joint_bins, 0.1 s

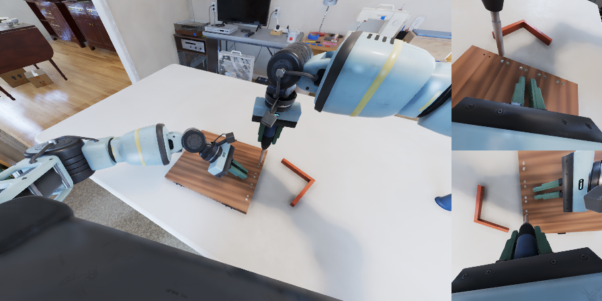R joints 131 12 -98 80 -79 86 -114, 552 -25 922, 0 0 -100, 0 100 0, 32. L joints 92 40 -80 101 102 -43 133, 490 27 795, 0 -79 -61, -100 0 0, 10. Torso joints 356. Base. Head 14 50. Camera 206 19 1252, 62 16 -77, 24 -97 0

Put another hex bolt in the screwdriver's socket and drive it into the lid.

128 128 128 128 128 128 128 0 130 134 129 131 133 125 126 23 130 128 128 128 128 128
